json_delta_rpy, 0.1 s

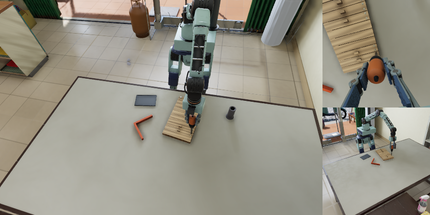R 641 100 160, 0 1 -100, 16 99 1, 37. Base. Camera 1201 130 1025, -57 -20 -80, -23 97 -8

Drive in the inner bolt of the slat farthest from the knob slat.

{"arm": {"grip": 0.20}}
